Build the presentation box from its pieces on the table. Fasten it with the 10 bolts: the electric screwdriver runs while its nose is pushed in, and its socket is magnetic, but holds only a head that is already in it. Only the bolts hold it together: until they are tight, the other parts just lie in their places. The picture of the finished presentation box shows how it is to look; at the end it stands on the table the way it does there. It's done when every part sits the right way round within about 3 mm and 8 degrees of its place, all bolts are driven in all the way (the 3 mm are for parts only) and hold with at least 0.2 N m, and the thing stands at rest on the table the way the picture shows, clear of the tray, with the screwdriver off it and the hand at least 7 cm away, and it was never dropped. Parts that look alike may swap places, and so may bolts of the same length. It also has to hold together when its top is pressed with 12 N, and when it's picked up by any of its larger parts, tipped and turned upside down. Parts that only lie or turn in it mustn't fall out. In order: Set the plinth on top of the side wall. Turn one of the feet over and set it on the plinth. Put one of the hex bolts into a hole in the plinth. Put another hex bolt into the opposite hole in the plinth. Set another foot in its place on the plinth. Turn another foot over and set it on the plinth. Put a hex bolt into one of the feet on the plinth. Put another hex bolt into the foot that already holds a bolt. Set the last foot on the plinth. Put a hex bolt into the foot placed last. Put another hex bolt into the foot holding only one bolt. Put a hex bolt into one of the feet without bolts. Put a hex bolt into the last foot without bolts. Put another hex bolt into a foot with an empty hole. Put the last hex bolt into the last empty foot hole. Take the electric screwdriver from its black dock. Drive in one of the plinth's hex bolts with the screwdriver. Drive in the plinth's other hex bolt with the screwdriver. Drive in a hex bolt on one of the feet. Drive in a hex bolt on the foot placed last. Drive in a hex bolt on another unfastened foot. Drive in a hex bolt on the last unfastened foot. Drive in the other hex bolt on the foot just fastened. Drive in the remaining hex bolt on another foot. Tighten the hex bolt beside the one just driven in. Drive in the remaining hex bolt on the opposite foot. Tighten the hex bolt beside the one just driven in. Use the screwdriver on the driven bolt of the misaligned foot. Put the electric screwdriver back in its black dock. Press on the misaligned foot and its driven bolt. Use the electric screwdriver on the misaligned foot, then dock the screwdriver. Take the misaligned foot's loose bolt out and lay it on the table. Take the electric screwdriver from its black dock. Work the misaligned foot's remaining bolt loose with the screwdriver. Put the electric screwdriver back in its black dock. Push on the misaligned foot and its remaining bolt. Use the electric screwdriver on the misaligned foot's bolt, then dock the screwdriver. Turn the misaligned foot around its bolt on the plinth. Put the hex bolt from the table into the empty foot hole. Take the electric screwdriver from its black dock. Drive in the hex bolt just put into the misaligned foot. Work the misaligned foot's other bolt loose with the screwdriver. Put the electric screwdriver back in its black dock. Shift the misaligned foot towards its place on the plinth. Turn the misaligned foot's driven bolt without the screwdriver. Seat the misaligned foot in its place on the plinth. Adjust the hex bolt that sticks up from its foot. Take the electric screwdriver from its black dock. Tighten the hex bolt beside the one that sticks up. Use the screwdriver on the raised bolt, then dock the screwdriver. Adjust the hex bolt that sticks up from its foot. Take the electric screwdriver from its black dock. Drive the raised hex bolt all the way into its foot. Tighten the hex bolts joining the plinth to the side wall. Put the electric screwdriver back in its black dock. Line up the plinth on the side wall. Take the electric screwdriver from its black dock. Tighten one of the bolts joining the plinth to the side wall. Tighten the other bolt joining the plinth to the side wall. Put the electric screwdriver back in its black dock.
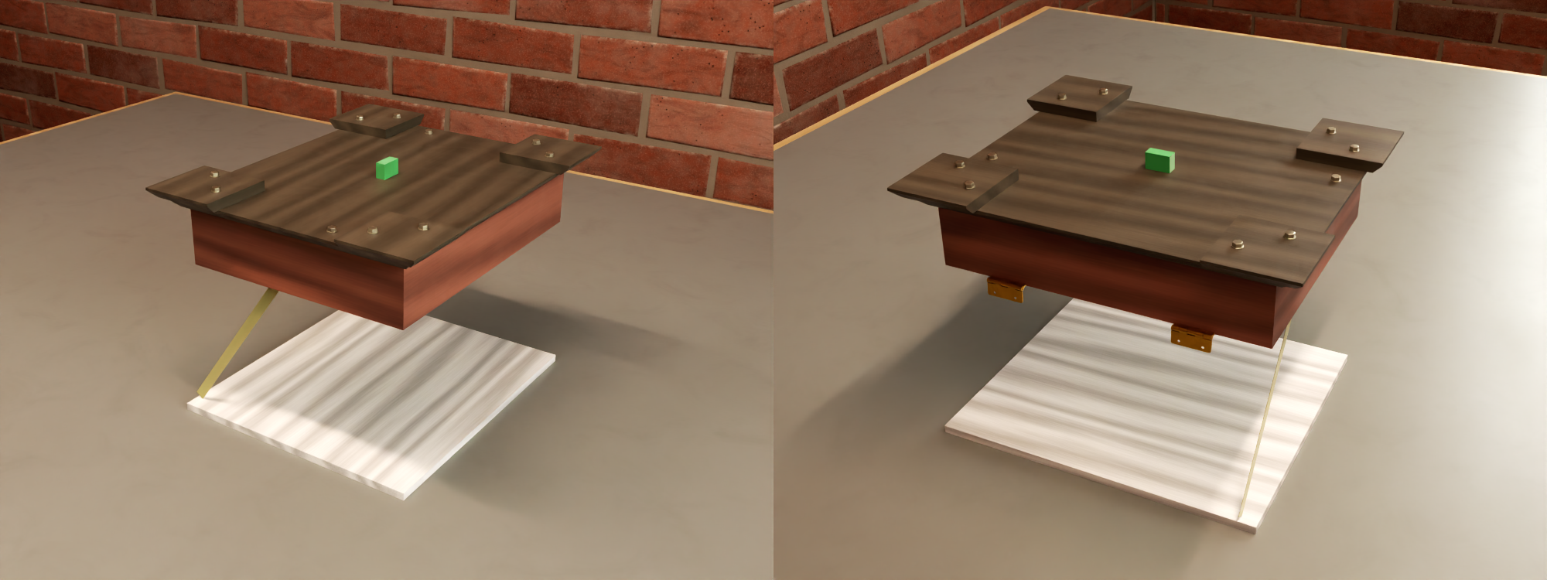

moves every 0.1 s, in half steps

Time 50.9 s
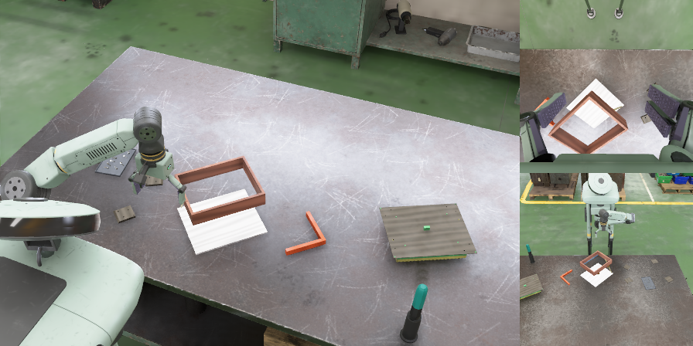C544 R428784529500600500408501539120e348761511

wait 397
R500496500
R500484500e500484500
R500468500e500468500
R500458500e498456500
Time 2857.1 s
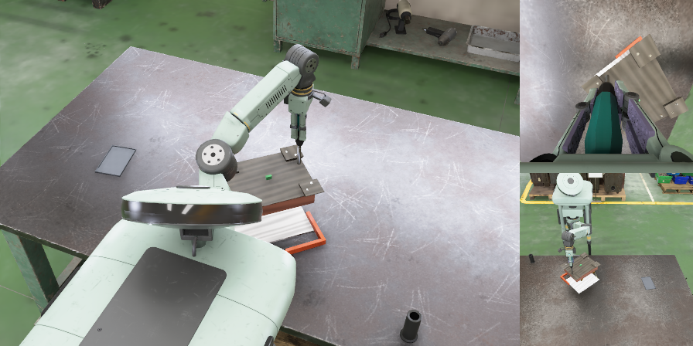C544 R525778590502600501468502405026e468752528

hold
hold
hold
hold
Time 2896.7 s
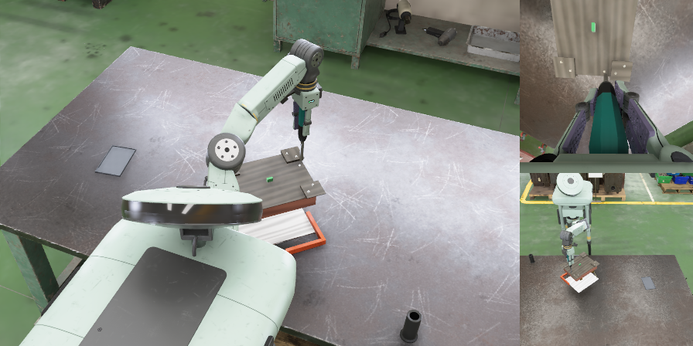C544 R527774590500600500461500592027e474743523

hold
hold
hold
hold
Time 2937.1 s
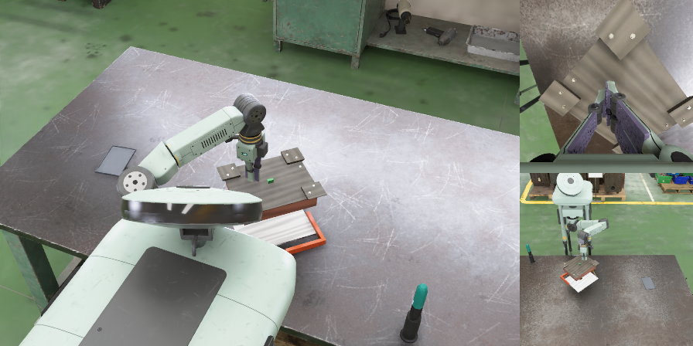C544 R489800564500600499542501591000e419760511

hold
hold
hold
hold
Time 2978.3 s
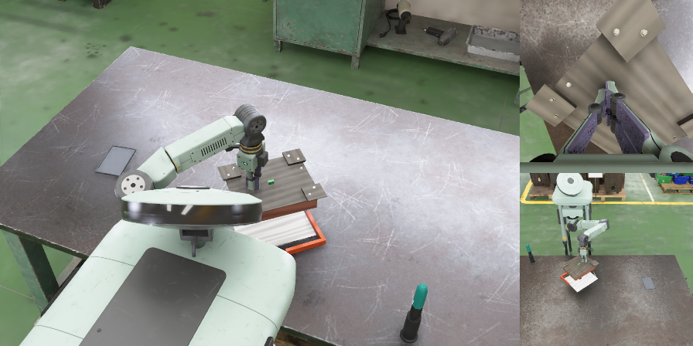C544 R489808563500600500542500591000e417763511

hold
hold
hold
hold
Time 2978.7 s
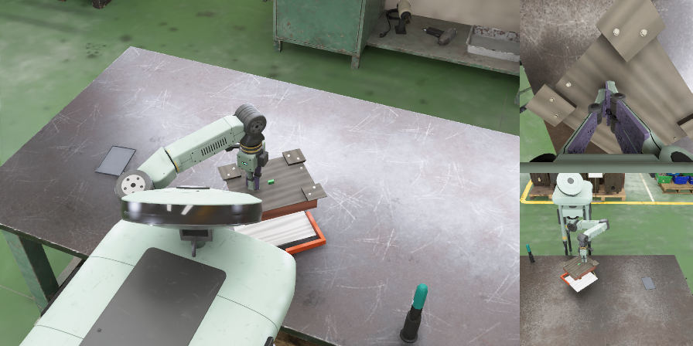C544 R489808563500600500542500591000e417763511

hold
hold
hold
hold
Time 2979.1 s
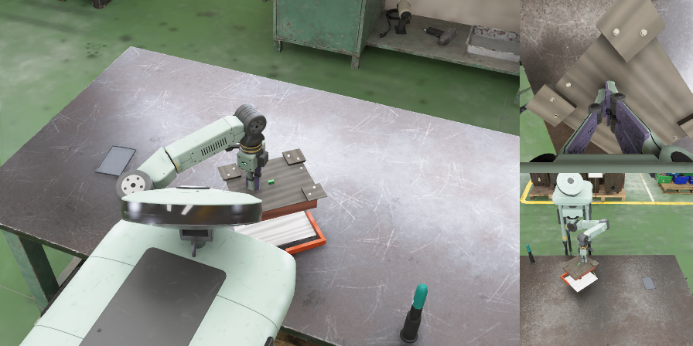C544 R489808563500600500542500591000e417763511

hold
hold
hold
hold
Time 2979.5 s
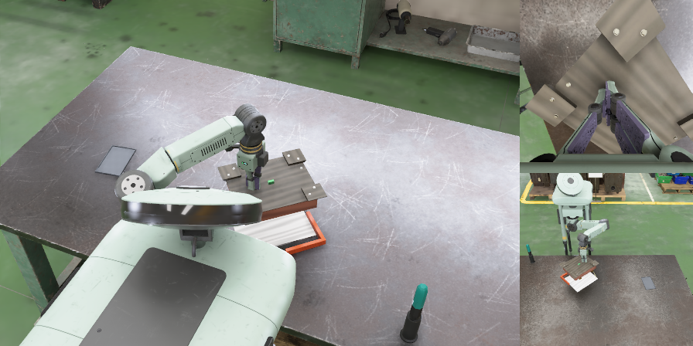C544 R489808563500600500542500591000e417763511

hold
hold
hold
hold
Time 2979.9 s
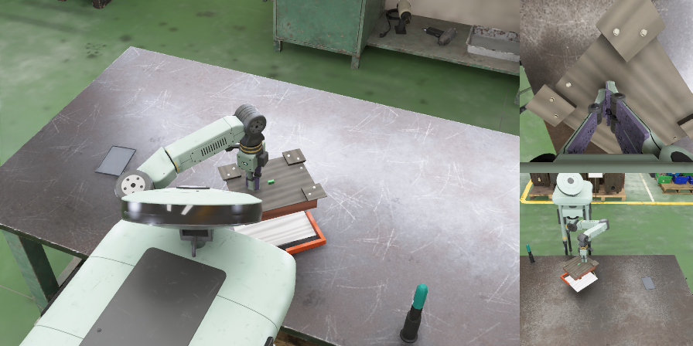C544 R489808563500600500542500591000e417763511

hold
hold
hold
hold
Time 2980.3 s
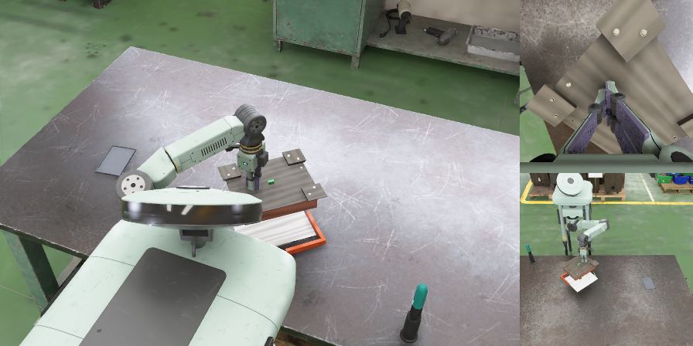C544 R489808563500600500542500591000e417763511

hold
hold
hold
hold
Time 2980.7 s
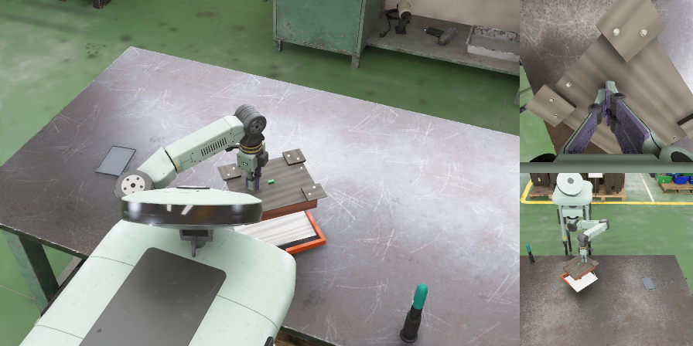C544 R489808563500600500542500591000e417763511

hold
hold
hold
hold
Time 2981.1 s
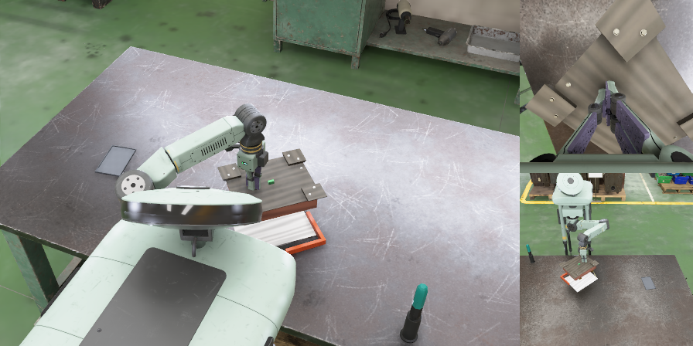C544 R489808563500600500542500591000e417763511

hold
hold
hold
hold
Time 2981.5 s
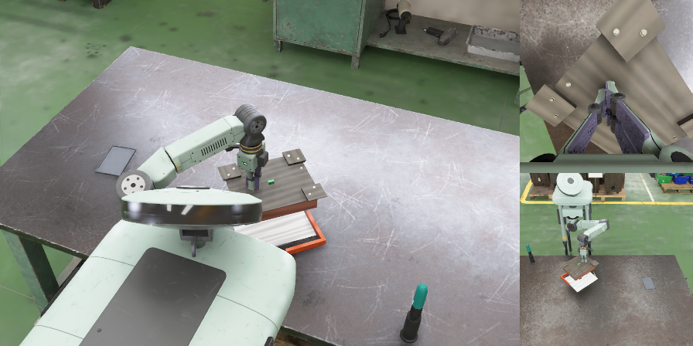C544 R489808563500600500542500591000e417763511

hold
hold
hold
hold
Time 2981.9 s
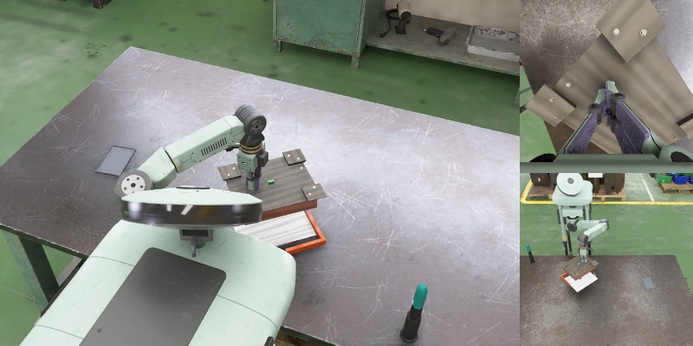C544 R489808563500600500542500591000e417763511

hold
hold
hold
hold
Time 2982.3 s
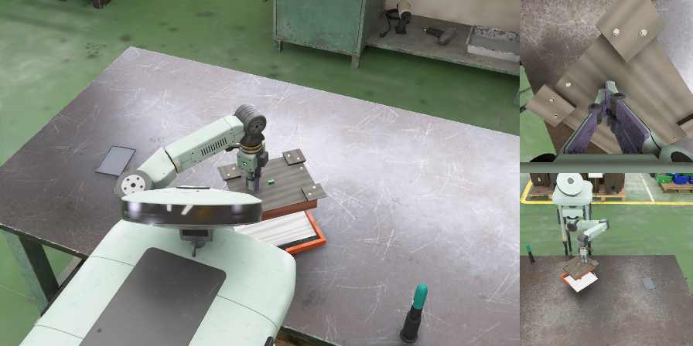C544 R489808563500600500542500591000e417763511

hold
hold
hold
hold
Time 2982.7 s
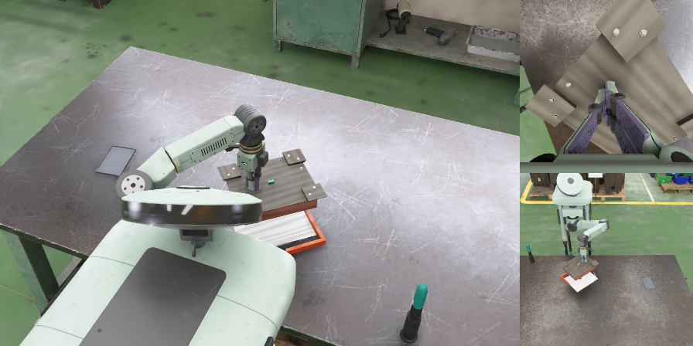C544 R489808563500600500542500591000e417763511

hold
hold
hold
hold
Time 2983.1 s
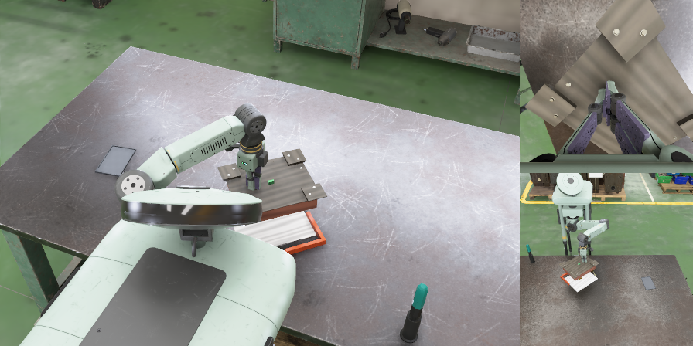C544 R489808563500600500542500591000e417763511

hold
hold
hold
hold
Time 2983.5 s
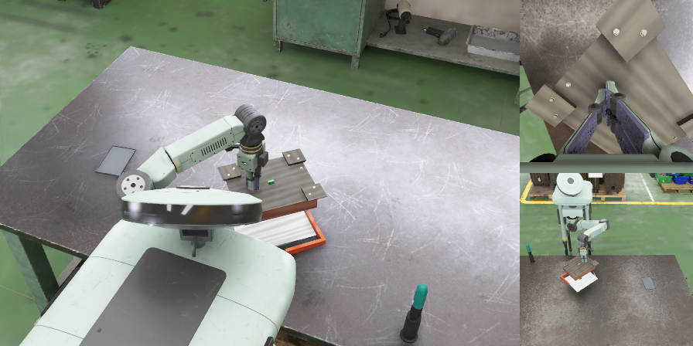C544 R489808563500600500542500591000e417763511

hold
hold
hold
hold
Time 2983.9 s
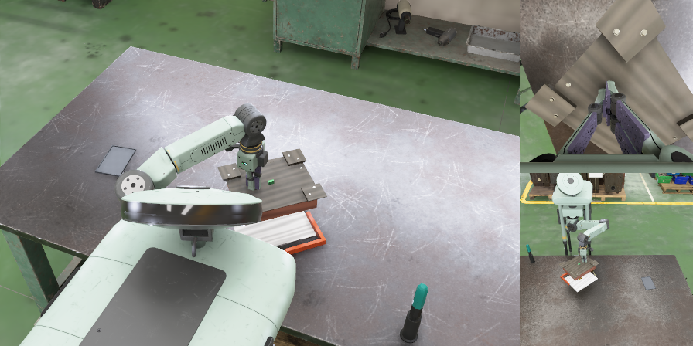C544 R489808563500600500542500591000e417763511

hold
hold
hold
hold
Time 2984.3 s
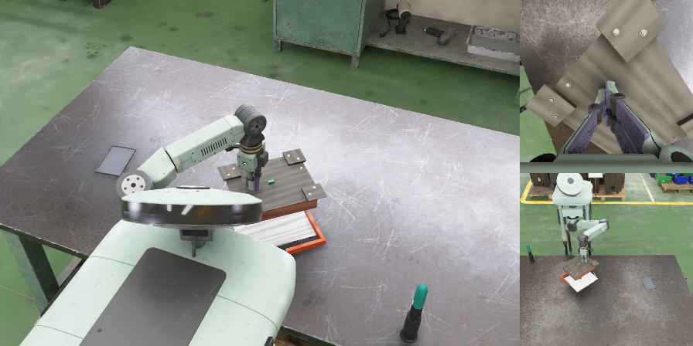C544 R489808563500600500542500591000e418763511

hold
hold
hold
hold
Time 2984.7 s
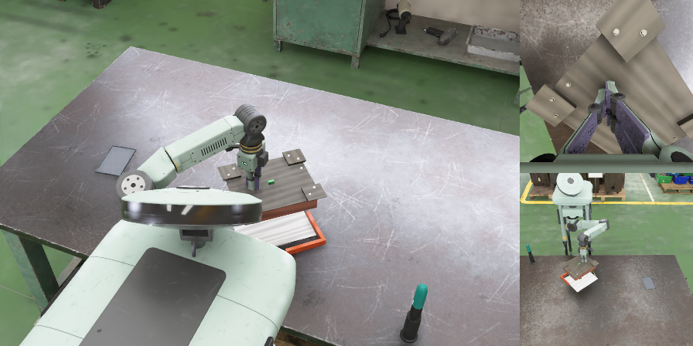C544 R489808563500600500542500591000e418763511

hold
hold
hold
hold
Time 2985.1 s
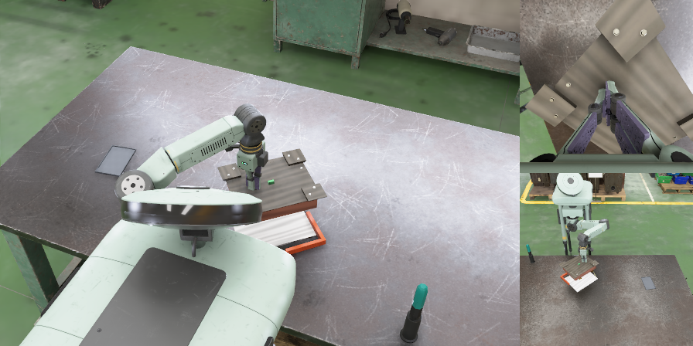C544 R489808563500600500542500591000e417763511

hold
hold
hold
hold
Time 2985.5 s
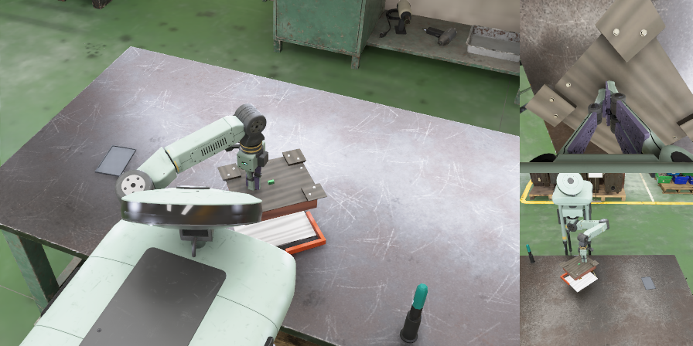C544 R489808563500600500542500591000e417763511

hold
hold
hold
hold
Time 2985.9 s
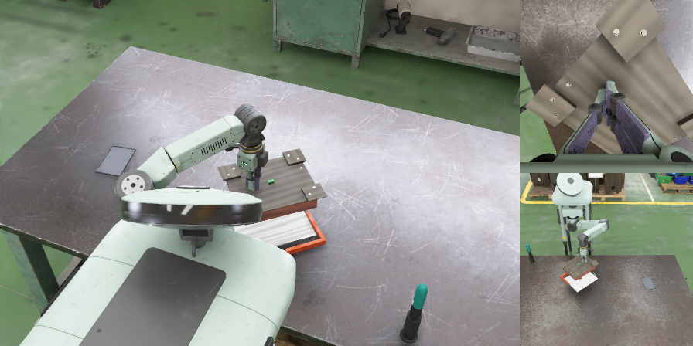C544 R489808563500600500542500591000e417763511

hold
hold
hold
hold
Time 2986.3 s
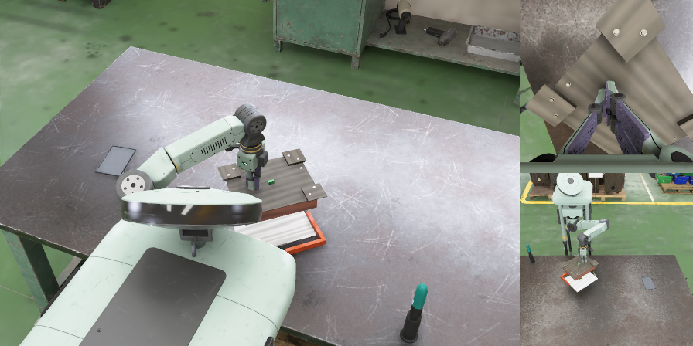C544 R489808563500600500542500591000e417763511

hold
hold
hold
hold
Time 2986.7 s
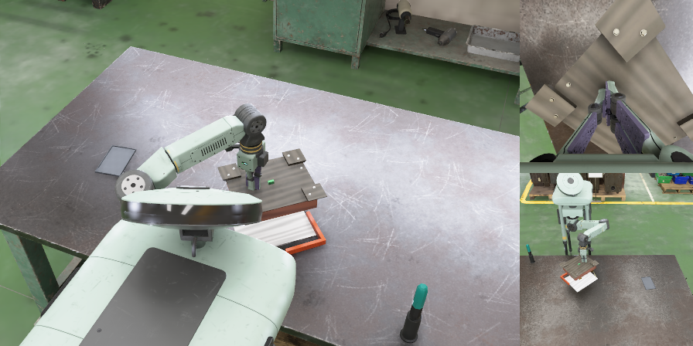C544 R489808563500600500542500591000e417763511

hold
hold
hold
hold
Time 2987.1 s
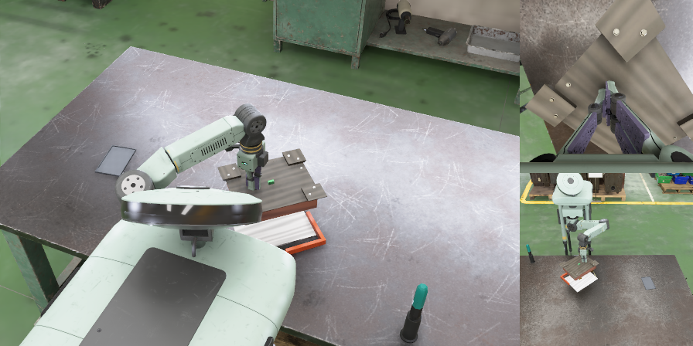C544 R489808563500600500542500591000e417763511

hold
hold
hold
R500514502
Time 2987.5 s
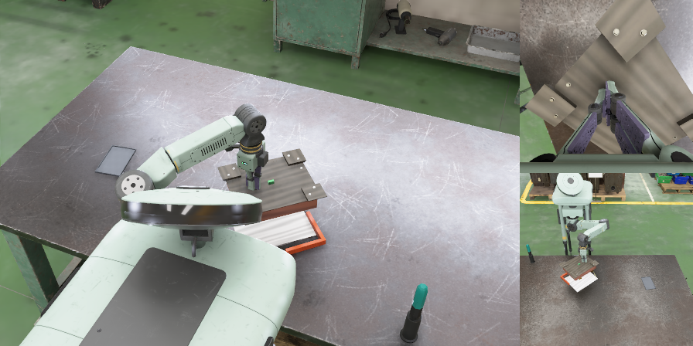C544 R489808563500600500542500591000e417763511

R500512502
R500508502
R498506500
R498504500
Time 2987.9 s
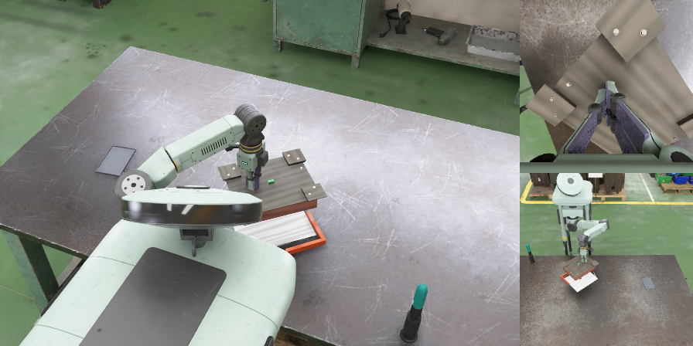C544 R489808563500600499542501591000e418763511

hold
R500494502
R500492500
R500502500
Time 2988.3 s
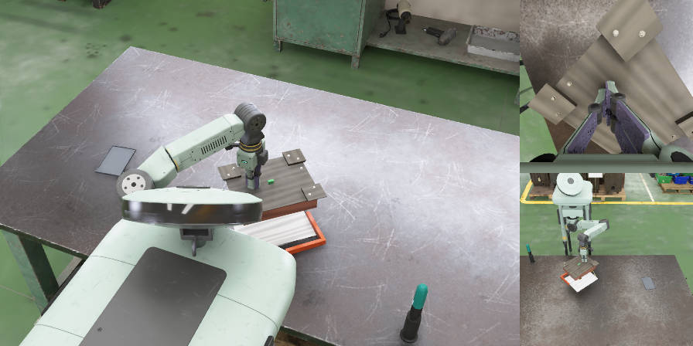C544 R489807563500600499542501591000e418763511

hold
hold
hold
hold
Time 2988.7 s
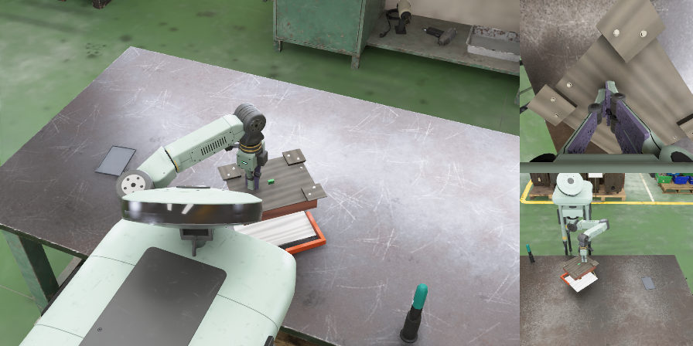C544 R489808563500600499542501591000e417763510

hold
hold
hold
hold
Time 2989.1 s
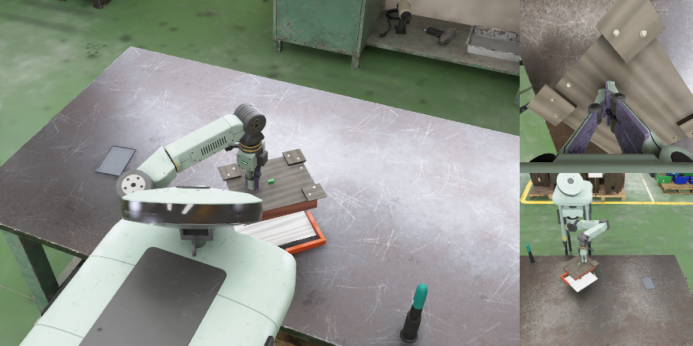C544 R489808563500600499542501591000e417763510

hold
hold
hold
hold
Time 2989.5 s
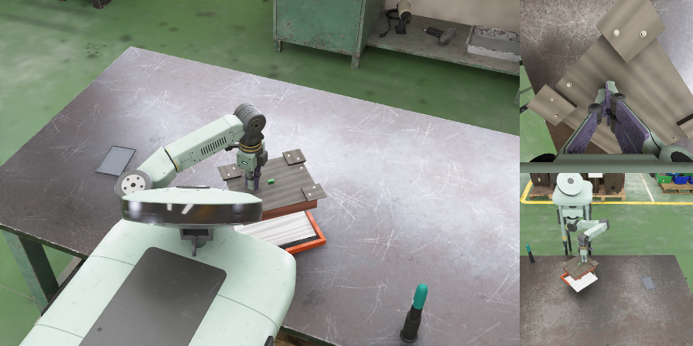C544 R489808563500600499542501591000e417763510

hold
hold
hold
hold
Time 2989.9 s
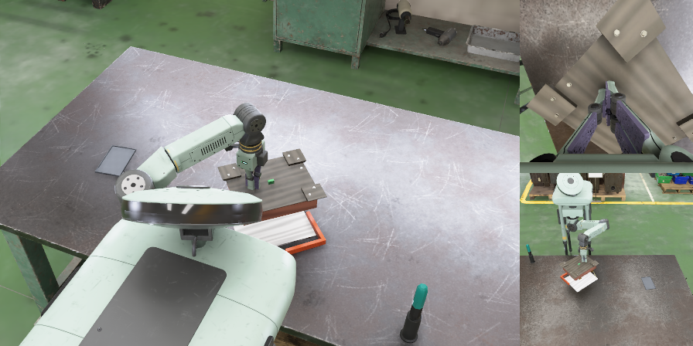C544 R489808563500600499542501591000e417763510

hold
hold
hold
hold
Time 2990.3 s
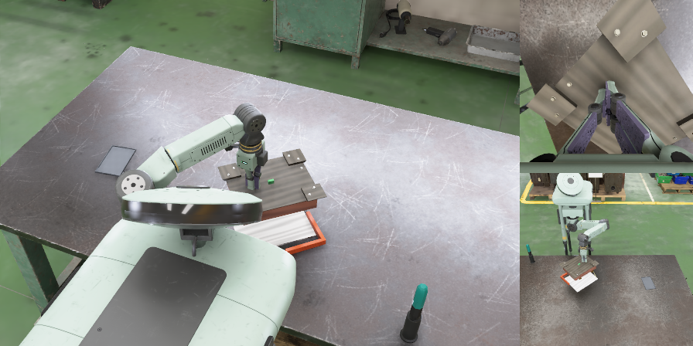C544 R489808563500600499542501591000e417763510

hold
hold
hold
hold
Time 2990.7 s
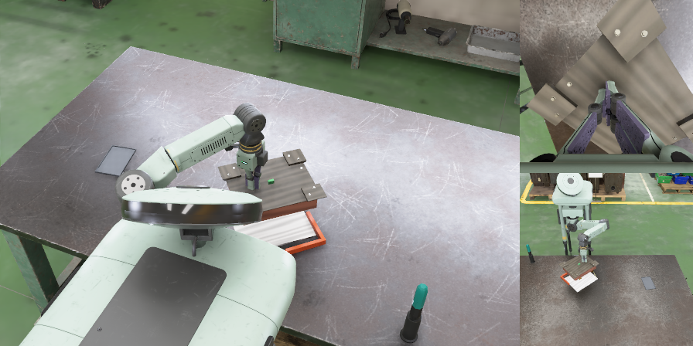C544 R489808563500600499542501591000e417763510

hold
hold
hold
hold
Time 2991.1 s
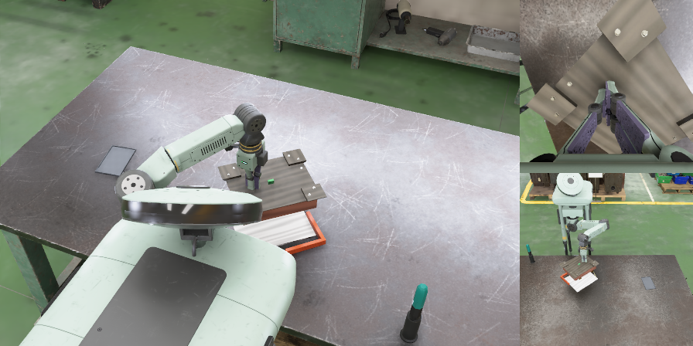C544 R489808563500600499542501591000e417763510

hold
hold
hold
hold
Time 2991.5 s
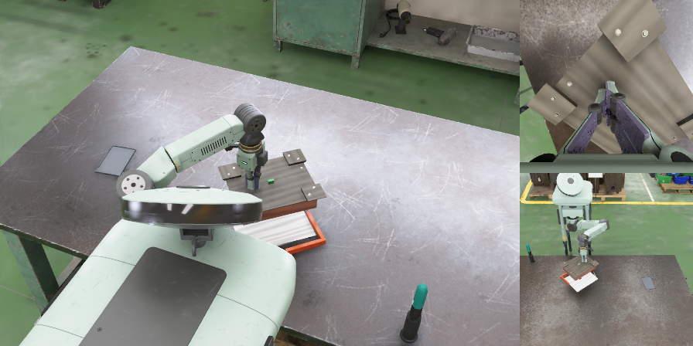C544 R489808563500600499542501591000e417763510

hold
hold
hold
hold
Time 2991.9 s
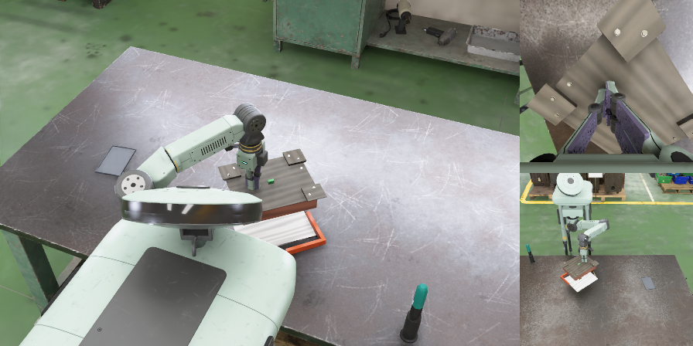C544 R489808563500600499542501591000e417763510

hold
hold
R500500500
R500498500
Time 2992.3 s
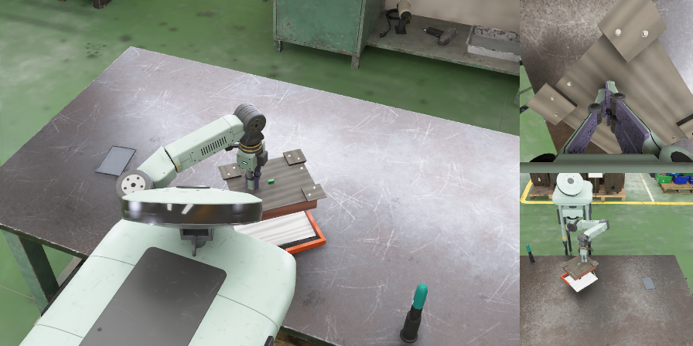C544 R489808563500600499542501591000e417763510

R500496500
hold
R500498500
hold
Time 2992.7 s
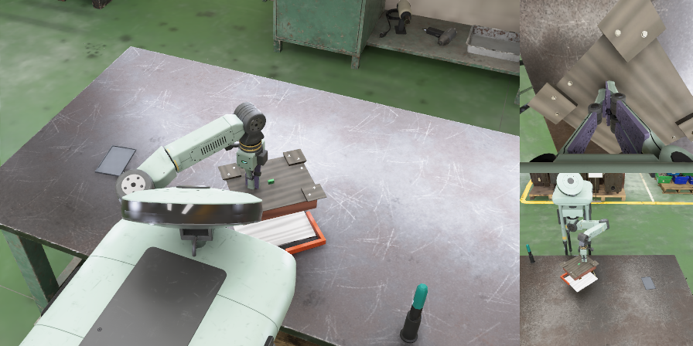C544 R489807563500600499542501591000e418763510

hold
hold
hold
hold
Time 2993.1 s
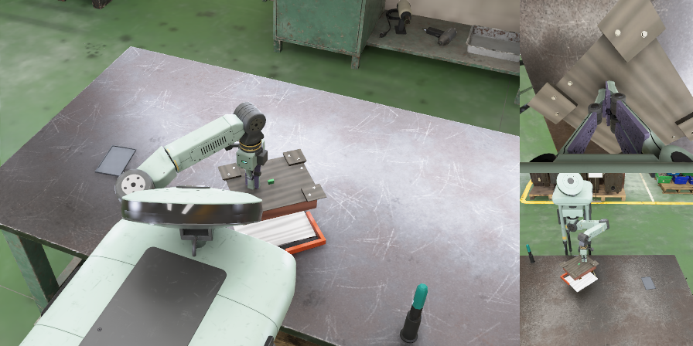C544 R489807563500600499542501591000e418763510

hold
hold
hold
hold
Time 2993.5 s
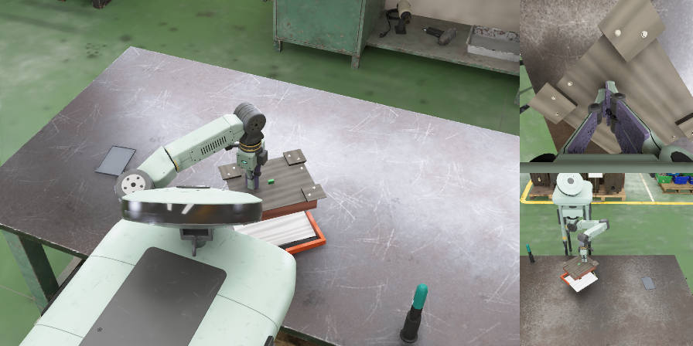C544 R489807563500600499542501591000e418763510

hold
hold
hold
hold
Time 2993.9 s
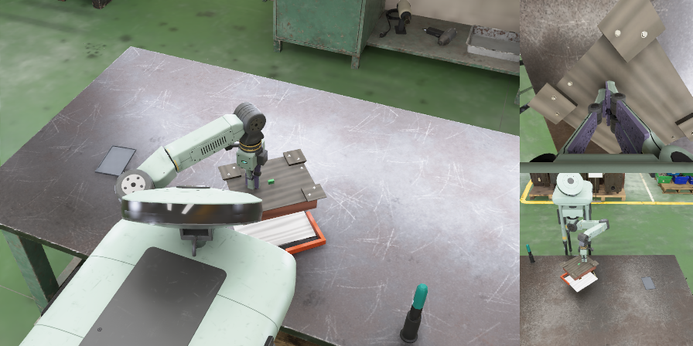C544 R489807563500600499542501591000e418763510

hold
hold
hold
hold
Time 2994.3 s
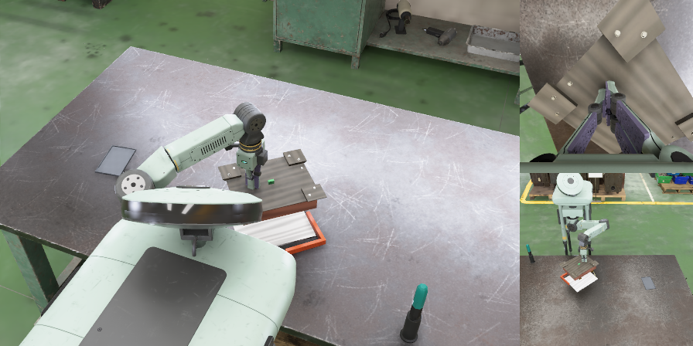C544 R489807563500600499542501591000e418763510

hold
hold
hold
hold
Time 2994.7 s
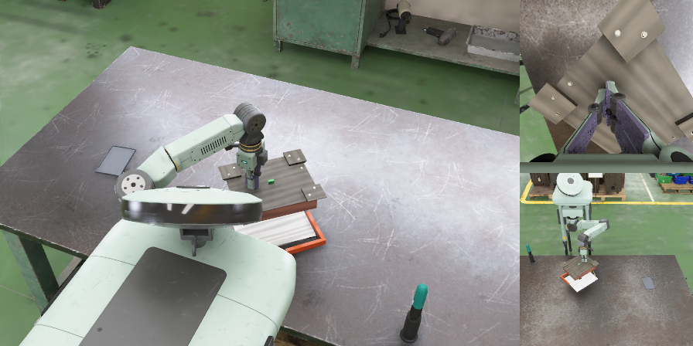C544 R489807563500600499542501591000e418763510

hold
hold
hold
hold
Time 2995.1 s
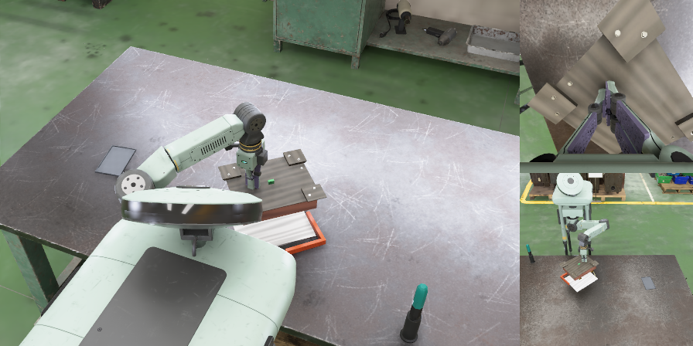C544 R489807563500600499542501591000e418763510

hold
hold
hold
hold
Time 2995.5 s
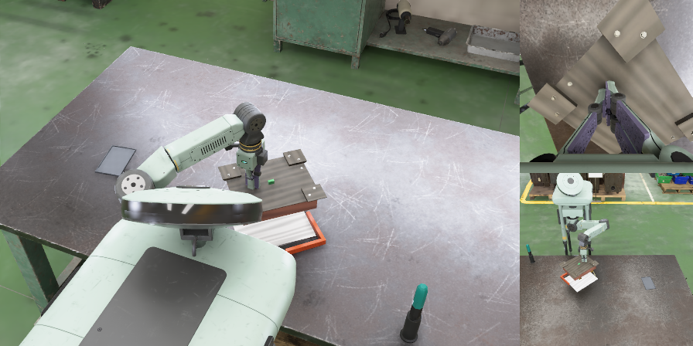C544 R489807563500600499542501591000e418763510

hold
hold
hold
hold
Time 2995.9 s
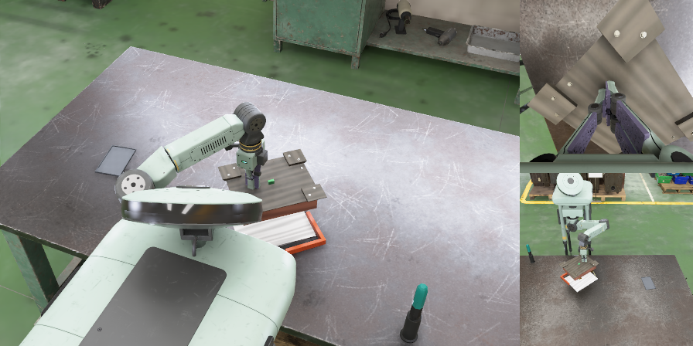C544 R489807563500600499542501591000e418763510

hold
hold
hold
hold
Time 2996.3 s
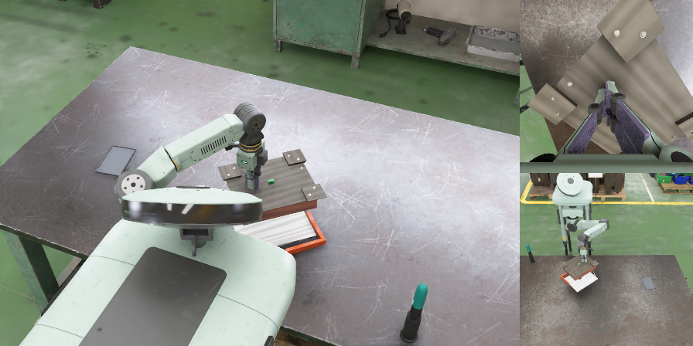C544 R489807563500600499542501591000e418763510

hold
hold
hold
hold
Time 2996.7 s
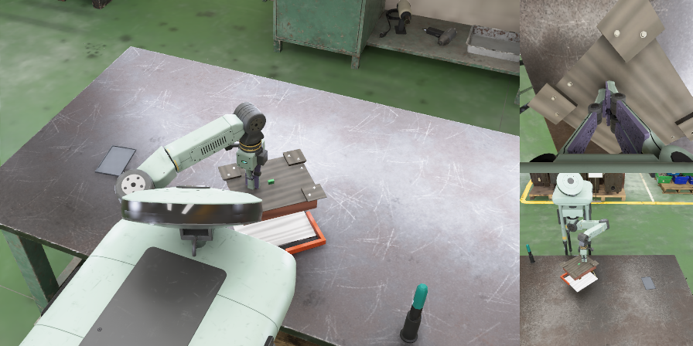C544 R489807563500600499542501591000e418763510

hold
hold
hold
hold
